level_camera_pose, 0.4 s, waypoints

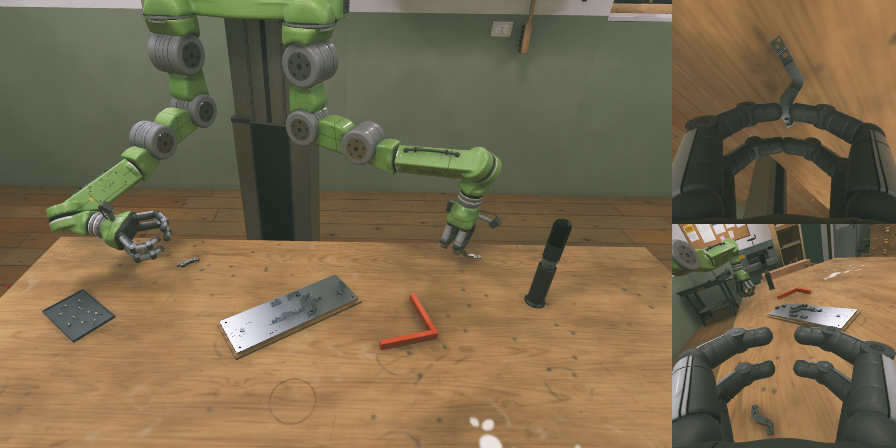R -401 585 819, 98 12 -18, -20 25 -95, 18, tips 18 -17 131, 18 17 131, -18 17 131, -18 -17 131. L 331 678 925, -7 100 6, -59 0 -81, 5, tips 18 11 131, 18 -9 131, -18 -6 129, -18 6 129. Base. Camera 717, 1 55 84, 100 -1 0
R400646455598512482480525405018t500500500i500500500m500500500r500500500 L583670481493600506441500419005t500500500i500500500m500500500r500500500 B500500500

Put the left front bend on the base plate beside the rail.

Rr500501500 L563666469495600505413498451000t500496497i500506497m500505497r500496498
